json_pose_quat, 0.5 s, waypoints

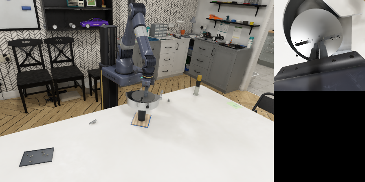R 457 -133 207, -1 0 -100, -59 81 0, 7. Base. Camera 1180 -896 776, -65 61 -46, 66 75 5
{"arm": {"position": [0.457, -0.133, 0.207], "rotation": [0.004, 0.308, -0.951, 0.000], "gripper": 0.007}, "base": [0.000, 0.000, 0.000]}

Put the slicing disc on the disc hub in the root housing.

{"arm": {"position": [0.456, -0.133, 0.205], "rotation": [0.004, 0.307, -0.952, 0.000], "gripper": 0.000}}
